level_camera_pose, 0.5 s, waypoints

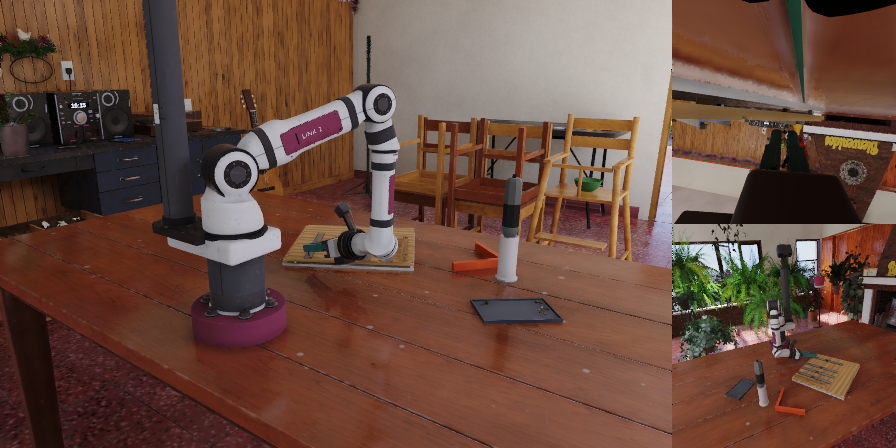R -65 414 1231, -63 27 72, -75 0 -66, 6. Camera 457, 0 28 96, 100 1 0
R484604558437527572425500434006

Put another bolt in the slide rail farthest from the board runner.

R484605558437528572425500434000
